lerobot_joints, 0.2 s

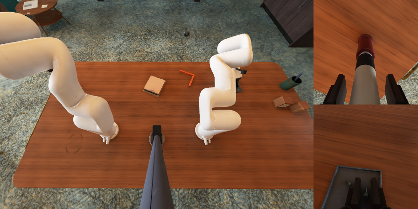R joints 3 64 -37 78 -8 93 136, 426 -632 33, -85 -24 -47, -27 96 0, 12. L joints 12 17 -60 110 17 62 -22, 437 674 197, 0 0 -100, -53 85 0, 52. Camera -100 0 786, 42 0 -91, 0 -100 0
{"right_j1.pos": 2.8, "right_j2.pos": 63.8, "right_j3.pos": -37.2, "right_j4.pos": 77.9, "right_j5.pos": -7.7, "right_j6.pos": 93.2, "right_j7.pos": 135.8, "right_grip.pos": 13, "left_j1.pos": 12.1, "left_j2.pos": 17.0, "left_j3.pos": -59.6, "left_j4.pos": 110.4, "left_j5.pos": 16.7, "left_j6.pos": 61.8, "left_j7.pos": -22.3, "left_grip.pos": 58}

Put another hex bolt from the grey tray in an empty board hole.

{"right_j1.pos": 2.5, "right_j2.pos": 64.2, "right_j3.pos": -37.1, "right_j4.pos": 77.5, "right_j5.pos": -7.5, "right_j6.pos": 93.2, "right_j7.pos": 135.9, "right_grip.pos": 13, "left_j1.pos": 12.1, "left_j2.pos": 17.0, "left_j3.pos": -59.6, "left_j4.pos": 110.4, "left_j5.pos": 16.7, "left_j6.pos": 61.8, "left_j7.pos": -22.4, "left_grip.pos": 57}
